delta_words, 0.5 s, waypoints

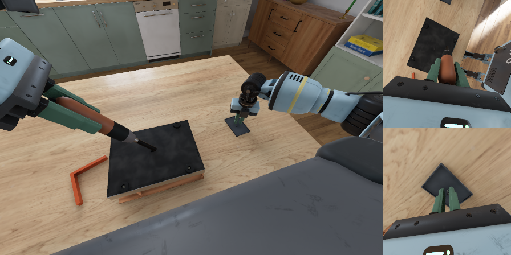R 226 520 432, 0 100 1, 98 1 -20, 11. L -177 185 159, 43 89 15, 45 -7 -89, 32. Base. Head -18 53. Camera 551, 0 80 60, 100 0 0

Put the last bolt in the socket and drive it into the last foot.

R down 10 tipaway 0 L up 1 tipaway 0 close 32 B500500500 E501500
